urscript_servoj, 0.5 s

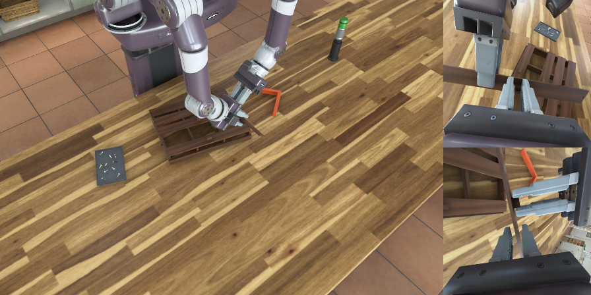R joints -3 54 32 89 88 45 -83, 408 -12 159, 0 71 -71, 0 71 71, 22. L joints -6 51 31 104 101 46 -8, 351 3 170, 0 -71 -71, -100 0 1, 17. Torso joints 851. Base. Camera 1016 -581 1022, -49 40 -77, 62 79 1
servoj([-0.0566, 0.9399, 0.5599, 1.5544, 1.5397, 0.7837, -1.4457]) # right
rq_move(196) # right
servoj([-0.0970, 0.8883, 0.5463, 1.8132, 1.7693, 0.8048, -0.1397]) # left
rq_move(210) # left
set_torso([0.851])
set_base([0.000, 0.000, 0.0000])

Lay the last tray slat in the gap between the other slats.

servoj([-0.0178, 0.9016, 0.5528, 1.5888, 1.4902, 0.7882, -1.4310]) # right
servoj([-0.0935, 0.8880, 0.5495, 1.8131, 1.7701, 0.8097, -0.1475]) # left
rq_move(255) # left
set_base([0.000, 0.000, 0.0001])
